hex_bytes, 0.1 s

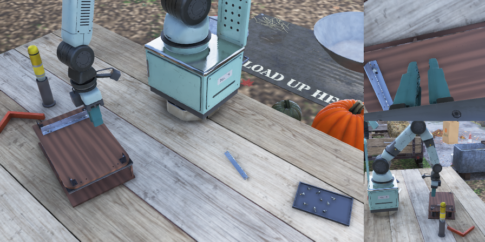R -263 741 862, 8 100 1, 53 -3 -84, 16. Camera 871, -1 66 75, 100 1 0

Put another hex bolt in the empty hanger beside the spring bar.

85B8FA7FC7F583A835DC3
